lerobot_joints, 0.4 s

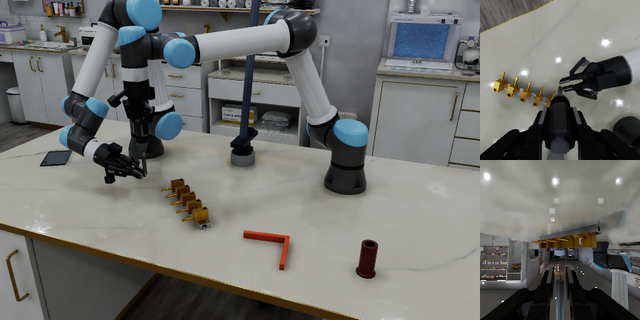R joints -24 9 139 96 30 35, 423 -209 100, 0 95 -31, -100 0 0, 17. L joints 48 28 67 96 90 28, 425 -182 261, 0 0 -100, -35 -94 0, 34. Camera 1453 545 674, -86 -33 -39, -36 93 1
{"right_j1.pos": -24.4, "right_j2.pos": 8.9, "right_j3.pos": 138.7, "right_j4.pos": 96.0, "right_j5.pos": 30.3, "right_j6.pos": 34.6, "right_grip.pos": 20, "left_j1.pos": 47.7, "left_j2.pos": 28.1, "left_j3.pos": 67.4, "left_j4.pos": 95.6, "left_j5.pos": 89.8, "left_j6.pos": 27.5, "left_grip.pos": 40}

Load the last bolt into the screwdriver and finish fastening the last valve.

{"right_j1.pos": -29.7, "right_j2.pos": 6.8, "right_j3.pos": 137.0, "right_j4.pos": 91.6, "right_j5.pos": 35.5, "right_j6.pos": 27.8, "right_grip.pos": 20, "left_j1.pos": 47.7, "left_j2.pos": 27.9, "left_j3.pos": 66.5, "left_j4.pos": 94.6, "left_j5.pos": 89.8, "left_j6.pos": 27.5, "left_grip.pos": 0}
